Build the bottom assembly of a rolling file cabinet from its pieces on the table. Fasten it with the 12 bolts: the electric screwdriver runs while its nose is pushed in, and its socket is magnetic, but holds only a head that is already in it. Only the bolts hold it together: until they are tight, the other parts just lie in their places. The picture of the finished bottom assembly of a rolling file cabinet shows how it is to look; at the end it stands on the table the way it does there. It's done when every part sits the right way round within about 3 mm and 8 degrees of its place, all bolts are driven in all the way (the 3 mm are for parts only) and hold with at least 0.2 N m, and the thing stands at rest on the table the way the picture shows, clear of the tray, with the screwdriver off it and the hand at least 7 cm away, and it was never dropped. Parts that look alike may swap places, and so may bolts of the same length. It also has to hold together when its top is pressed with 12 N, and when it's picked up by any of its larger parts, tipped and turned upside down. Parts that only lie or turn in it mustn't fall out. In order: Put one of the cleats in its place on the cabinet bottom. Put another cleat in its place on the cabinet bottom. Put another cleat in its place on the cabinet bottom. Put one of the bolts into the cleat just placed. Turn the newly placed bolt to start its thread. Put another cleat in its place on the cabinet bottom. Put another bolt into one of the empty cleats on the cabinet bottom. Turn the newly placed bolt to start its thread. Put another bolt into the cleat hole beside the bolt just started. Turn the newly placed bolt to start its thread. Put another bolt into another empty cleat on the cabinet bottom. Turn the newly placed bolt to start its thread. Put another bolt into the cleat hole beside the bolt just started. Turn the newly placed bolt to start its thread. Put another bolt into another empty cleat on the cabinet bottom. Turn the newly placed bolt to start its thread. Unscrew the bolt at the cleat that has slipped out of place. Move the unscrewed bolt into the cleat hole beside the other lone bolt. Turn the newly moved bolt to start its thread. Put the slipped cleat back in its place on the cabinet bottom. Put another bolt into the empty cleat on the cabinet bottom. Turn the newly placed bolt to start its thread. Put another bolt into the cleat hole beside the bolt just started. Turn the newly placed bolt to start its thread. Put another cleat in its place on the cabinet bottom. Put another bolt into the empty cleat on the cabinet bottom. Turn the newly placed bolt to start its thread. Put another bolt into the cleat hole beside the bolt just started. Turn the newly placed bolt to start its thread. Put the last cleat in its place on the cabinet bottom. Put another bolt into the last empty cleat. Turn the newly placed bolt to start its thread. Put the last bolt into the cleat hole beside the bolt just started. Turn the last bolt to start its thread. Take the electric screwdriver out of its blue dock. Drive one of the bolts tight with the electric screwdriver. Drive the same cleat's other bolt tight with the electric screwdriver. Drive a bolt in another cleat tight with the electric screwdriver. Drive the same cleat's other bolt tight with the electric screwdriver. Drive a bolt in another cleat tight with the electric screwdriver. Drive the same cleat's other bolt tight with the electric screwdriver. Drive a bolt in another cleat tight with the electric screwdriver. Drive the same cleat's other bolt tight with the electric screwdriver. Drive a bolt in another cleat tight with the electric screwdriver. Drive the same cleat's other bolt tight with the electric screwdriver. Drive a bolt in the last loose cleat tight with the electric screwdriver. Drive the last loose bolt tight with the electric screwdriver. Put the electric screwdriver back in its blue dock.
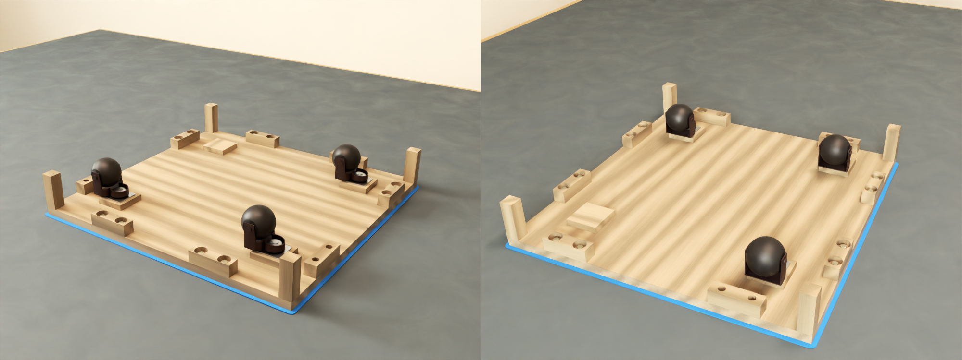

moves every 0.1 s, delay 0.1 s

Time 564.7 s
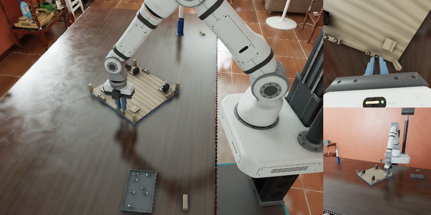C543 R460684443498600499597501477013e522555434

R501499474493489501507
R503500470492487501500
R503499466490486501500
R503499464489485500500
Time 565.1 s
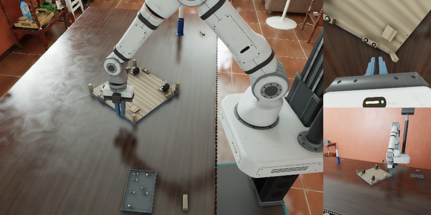C543 R460683433498599489600501492010e522555431

R502499463489484499500
R502500463489484499500
R503500463489485499500
R505500463490485498500
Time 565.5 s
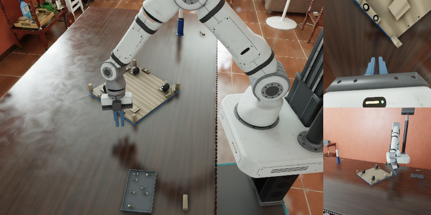C543 R461683417503596474599501515010e521556427

R505500464490484497500
R504500464490484496500
R505499465490485496500
R506499464490485496500
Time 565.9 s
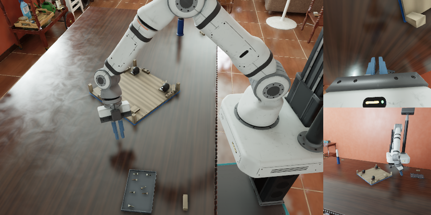C543 R463683402514591462593501537010e517560423

R506499465490484495500
R505500465491484494500
R505501466491485493500
R505501467492485493500
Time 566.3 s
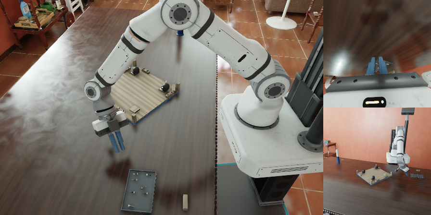C543 R466682384533583455580501560010e510568415

R505500466492485493500
R505500465492484493500
R505499466493484492500
R505499467493485492500
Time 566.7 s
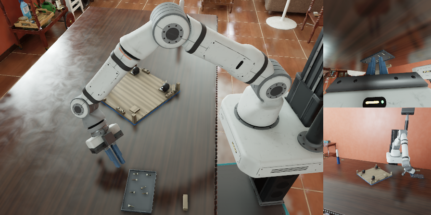C543 R468682370552573456564501577010e505578406

R506499468494485491500
R506500469495485491500
R504501470495486491500
R504501472496487492500
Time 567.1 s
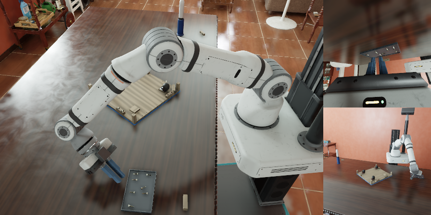C543 R470682358568564463548500588010e502588398

R504502476497488493500
R504503479497490494500
R503505483498492494500
R502506488498494496500
